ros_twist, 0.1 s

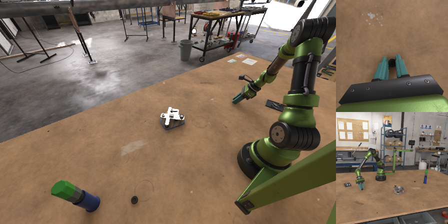R 303 -289 17, 38 19 -90, 44 -90 0, 23. Camera 46 452 550, 57 -42 -70, -59 -80 0

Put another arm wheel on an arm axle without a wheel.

twist: {linear: {x: 0.028, y: 0.055, z: 0.090}, angular: {x: 0.01, y: -0.06, z: 0.13}}
gripper: {position: 0.018}
